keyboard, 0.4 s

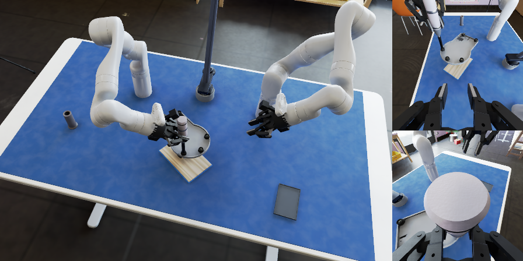R -37 979 693, 74 64 21, 28 0 -96, 35. L 230 959 714, -69 70 17, 24 0 97, 39. Camera 1309, 1 81 59, 100 -2 0

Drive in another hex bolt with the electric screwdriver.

R> f2 x35
